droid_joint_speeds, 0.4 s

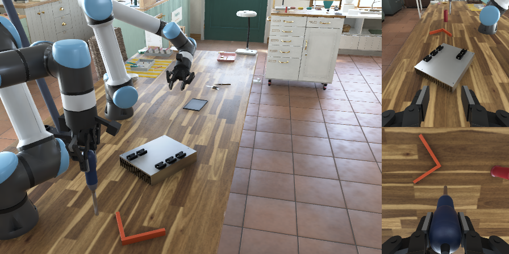R joints -29 -28 117 89 90 -29, 379 -448 304, 0 -1 -100, 0 -100 1, 34. L joints -38 -11 126 63 44 29, 411 306 233, 1 -90 -44, -100 -1 -1, 44. Camera 802 -1122 781, -20 87 -46, 97 22 0

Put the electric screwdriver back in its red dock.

[-0.52, 0.27, -0.20, 0.08, 0.00, -0.52, 0.72, 0.00, 0.00, 0.00, 0.00, 0.00, 0.00, 0.48]
